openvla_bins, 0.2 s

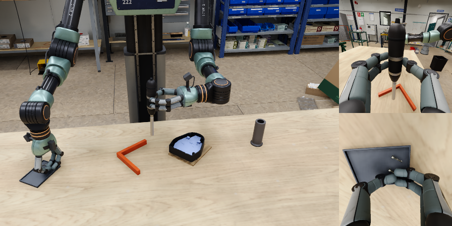R -419 199 1046, 0 86 52, 39 -48 79, 0, tips 0 -7 129, 12 6 131, -12 5 130. L -54 -44 971, -97 13 -19, -23 -52 82, 25, tips 0 21 145, 12 -21 146, -12 -21 146. Base. Camera 720, 0 -85 -52

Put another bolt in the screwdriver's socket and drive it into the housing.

128 129 128 128 128 128 1 128 132 126 128 125 126 128 125 126 128 128 128 128 128 128 20 128 128 128 128 128 128 128 128 128 128 128 128
